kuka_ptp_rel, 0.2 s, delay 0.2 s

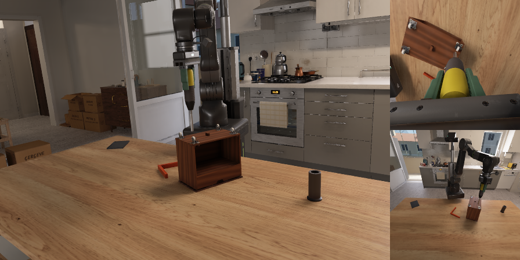R joints -22 26 74 0 81 113, 535 128 389, -1 0 -100, 100 -1 -1, 38. Torso joints 495. Base. Camera 1569 683 503, -86 -45 -23, -45 89 -7

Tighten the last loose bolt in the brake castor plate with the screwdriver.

PTP_REL {A1 -0.49, A2 0.34, A3 0.32, A4 -0.41, A5 -0.82, A6 0.60}
GRIP(0.9)
